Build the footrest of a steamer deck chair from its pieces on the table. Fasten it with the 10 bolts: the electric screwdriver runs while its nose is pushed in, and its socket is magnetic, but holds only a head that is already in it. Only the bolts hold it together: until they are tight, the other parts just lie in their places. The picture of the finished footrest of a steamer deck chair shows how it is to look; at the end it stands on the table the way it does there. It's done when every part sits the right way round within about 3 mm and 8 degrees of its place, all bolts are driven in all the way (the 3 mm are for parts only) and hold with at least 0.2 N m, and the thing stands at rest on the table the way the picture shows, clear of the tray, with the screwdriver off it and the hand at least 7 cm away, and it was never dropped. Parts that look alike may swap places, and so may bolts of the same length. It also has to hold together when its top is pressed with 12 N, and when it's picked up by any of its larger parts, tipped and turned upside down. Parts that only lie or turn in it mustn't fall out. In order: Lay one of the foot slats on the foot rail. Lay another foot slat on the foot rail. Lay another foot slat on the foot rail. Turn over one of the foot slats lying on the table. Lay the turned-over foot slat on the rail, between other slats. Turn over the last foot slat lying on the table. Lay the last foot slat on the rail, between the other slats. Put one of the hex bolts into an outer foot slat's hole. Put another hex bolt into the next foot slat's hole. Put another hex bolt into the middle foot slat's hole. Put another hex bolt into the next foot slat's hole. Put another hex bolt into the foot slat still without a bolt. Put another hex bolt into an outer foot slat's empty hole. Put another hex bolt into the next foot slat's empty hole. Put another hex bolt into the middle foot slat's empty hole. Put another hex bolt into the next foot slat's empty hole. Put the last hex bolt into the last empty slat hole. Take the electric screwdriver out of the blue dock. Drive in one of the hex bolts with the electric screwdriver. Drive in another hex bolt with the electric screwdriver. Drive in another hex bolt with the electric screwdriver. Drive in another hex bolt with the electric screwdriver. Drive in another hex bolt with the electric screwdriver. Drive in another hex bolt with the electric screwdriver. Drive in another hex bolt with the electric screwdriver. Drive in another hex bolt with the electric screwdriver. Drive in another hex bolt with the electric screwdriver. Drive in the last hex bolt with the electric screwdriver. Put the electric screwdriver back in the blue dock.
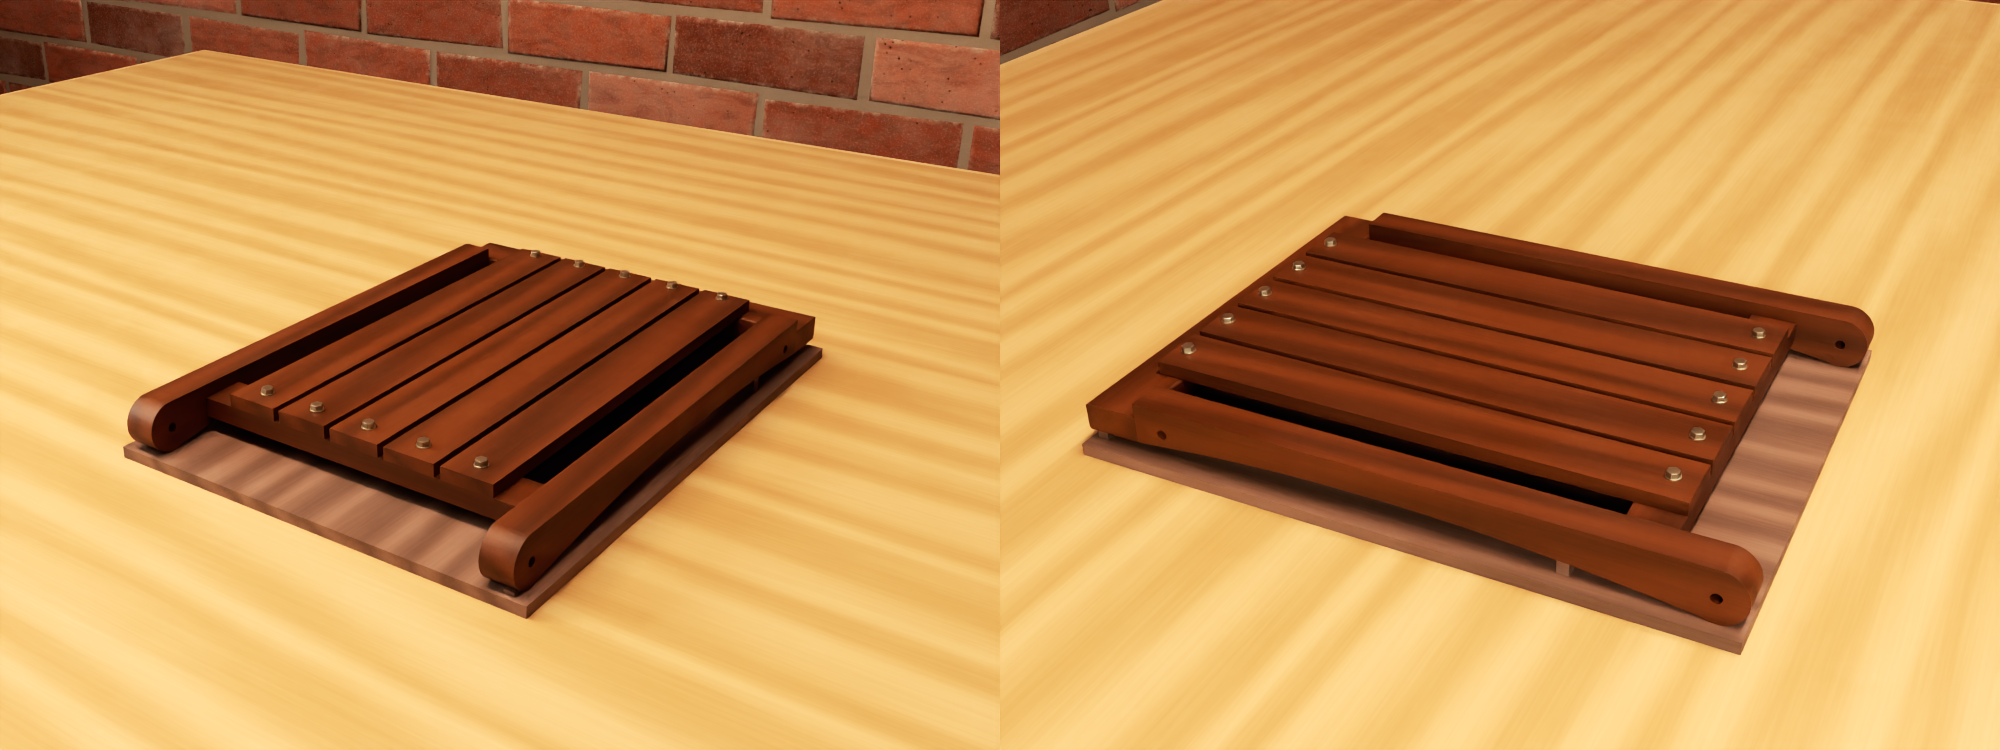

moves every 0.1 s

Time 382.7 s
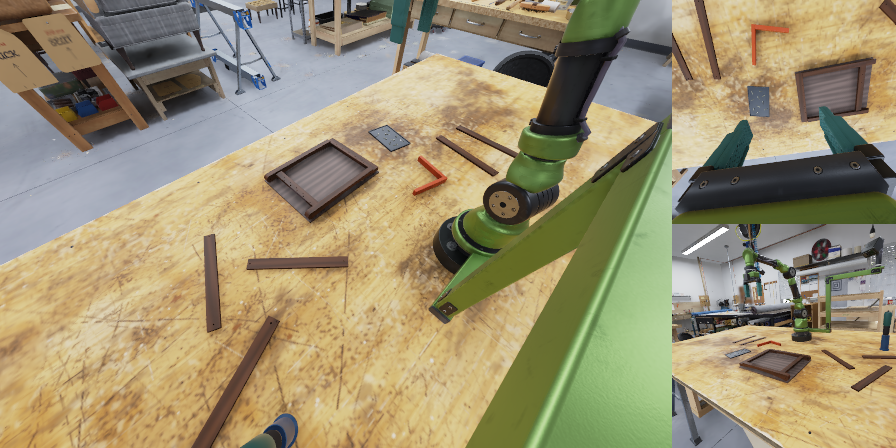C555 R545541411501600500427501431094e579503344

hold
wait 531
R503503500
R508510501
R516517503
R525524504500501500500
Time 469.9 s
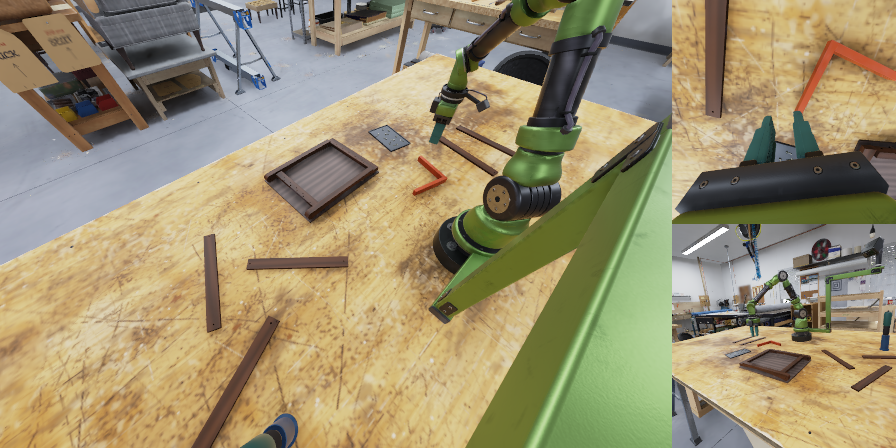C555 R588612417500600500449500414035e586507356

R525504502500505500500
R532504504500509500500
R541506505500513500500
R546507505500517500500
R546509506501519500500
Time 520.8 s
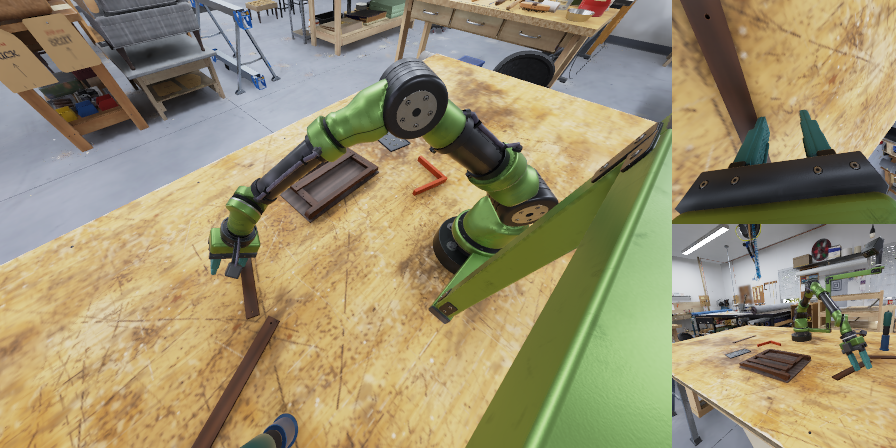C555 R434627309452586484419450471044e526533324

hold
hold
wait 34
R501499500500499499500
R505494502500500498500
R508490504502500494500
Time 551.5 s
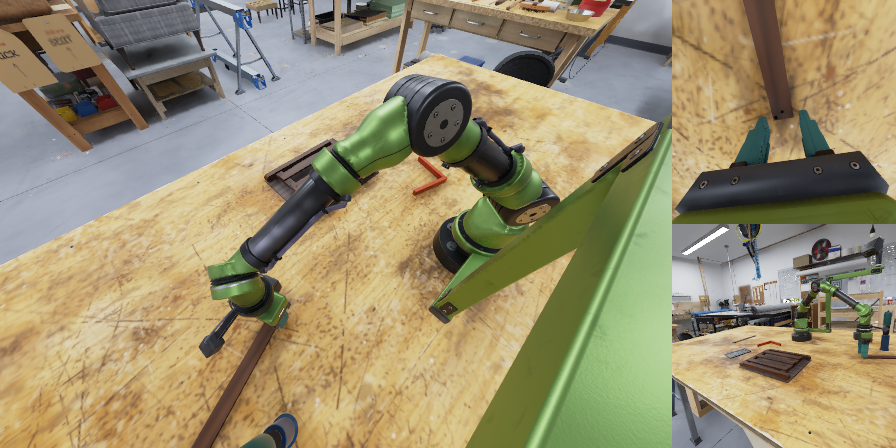C555 R468628281500600500409500541042e527532313

R499503500
R499504501
R500505501
R500505500
R500504500
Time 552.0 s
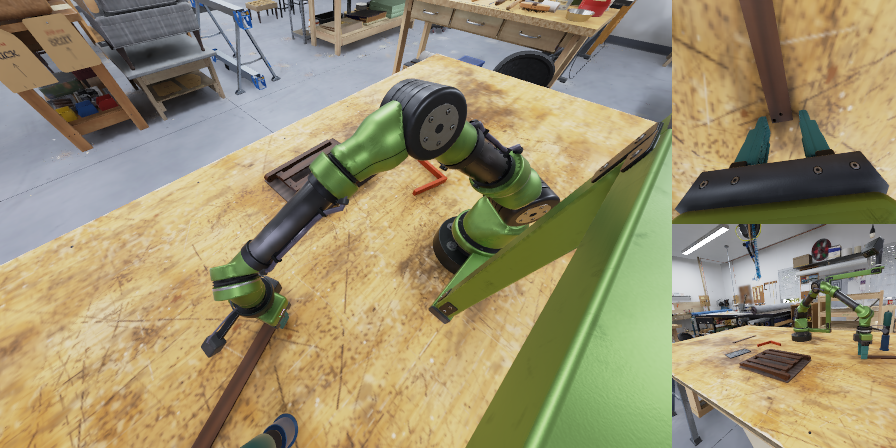C555 R467631281500600500409500541042e526533313

R500502500
hold
hold
R500500499500500501497
R500500499500500501496
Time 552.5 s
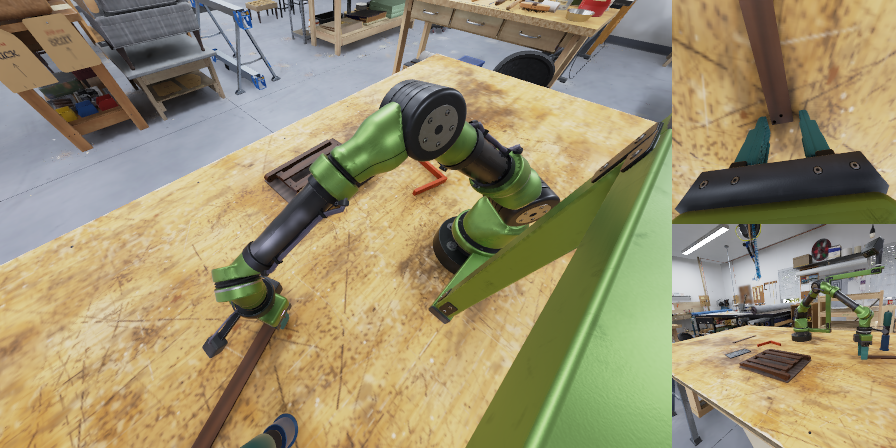C555 R467631281500600500409500541042e526533313

R500500500500500500509
hold
hold
R500500500500500500497
hold
hold
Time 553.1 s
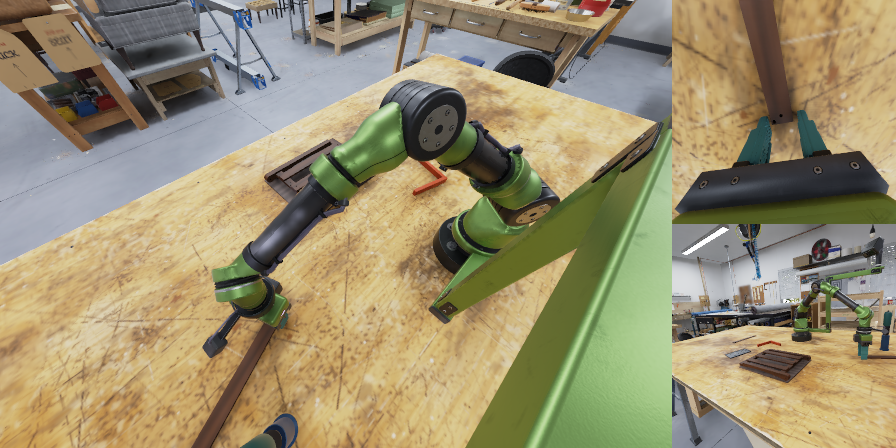C555 R467631281500600500409500541041e526533313

R500500500500500500497
hold
R500500500500500500497
hold
R500500500500500500497
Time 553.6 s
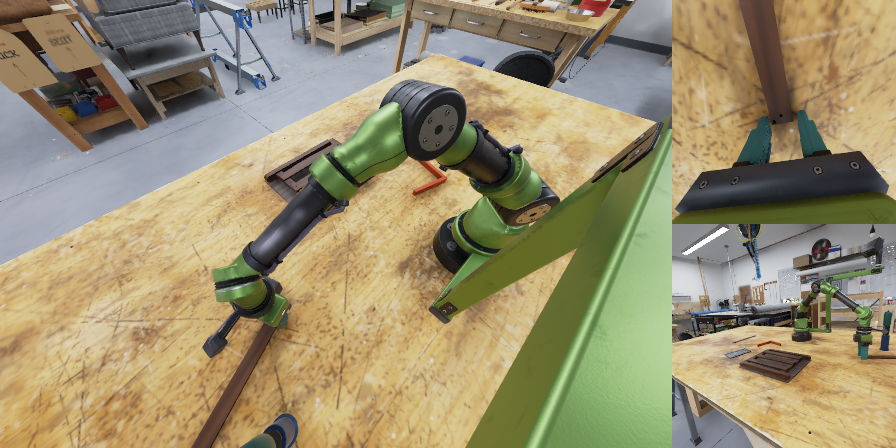C555 R467631281500600500409500541038e526533313

hold
hold
R500500500500500500497
R500500500500500500497
hold
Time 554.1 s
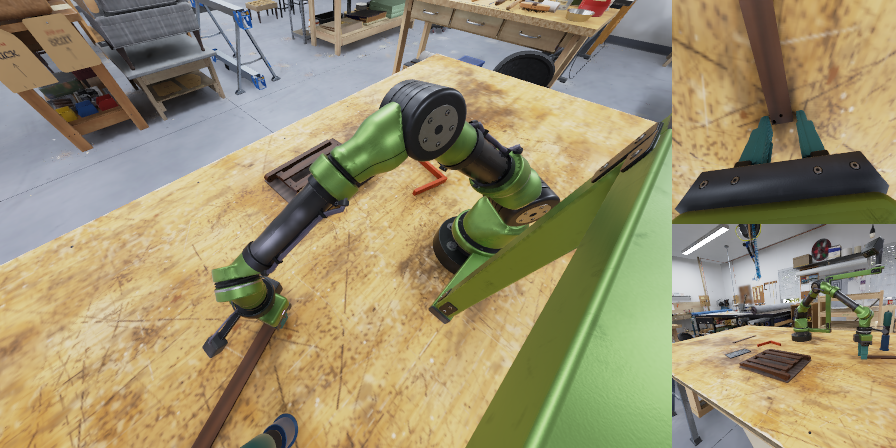C555 R467631281500600500409500541035e526533313

hold
R500500500500500500496
hold
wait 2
R500500500500500500497
R500500500500500500496
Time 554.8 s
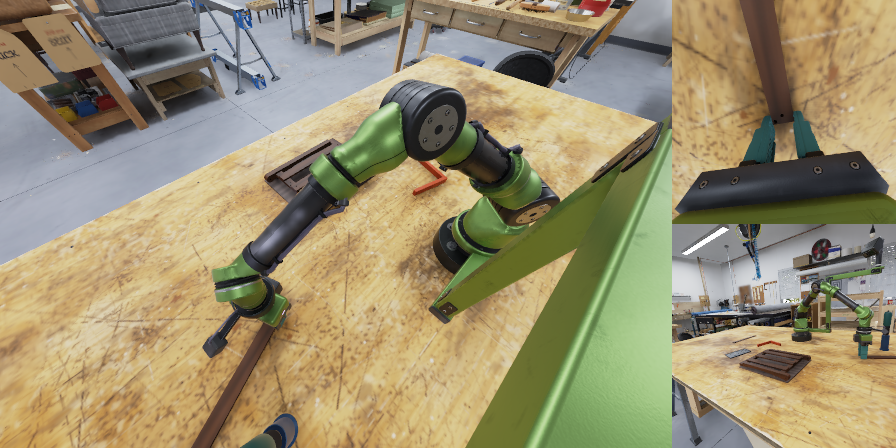C555 R467631281500600500409500541028e526533313

hold
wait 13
R500495499
R500486498
R499474497
R499463496
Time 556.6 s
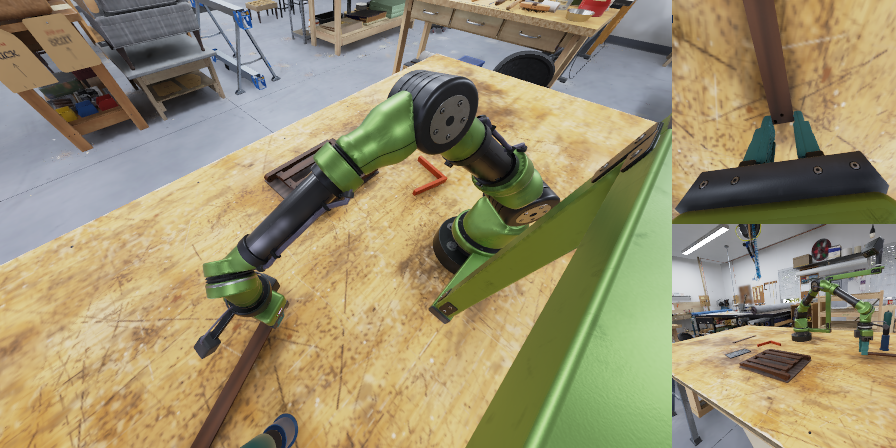C555 R467623280500600500409500541028e528531313

R499455497
R499451498
R500450499
R500451498
R500451497e508492503
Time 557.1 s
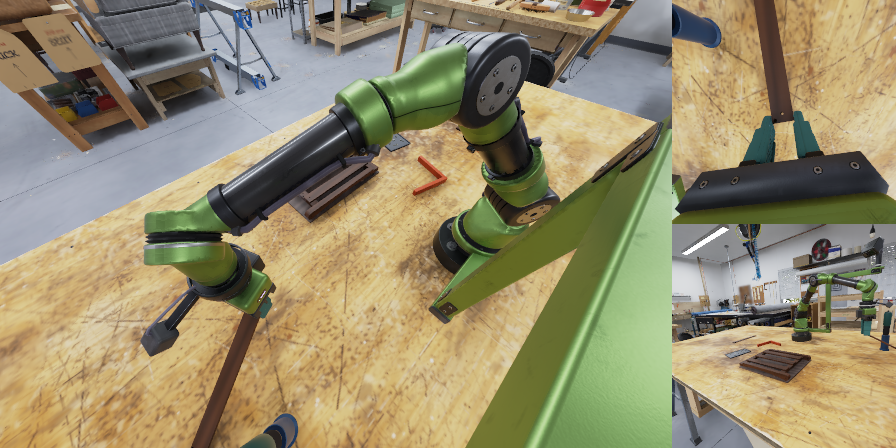C555 R467600279500600500409500541028e535523312

R500450497
R499451503502498499500e503497501
R500455512506493498500
R500463523510487496500e496504498
R501472531514481495500
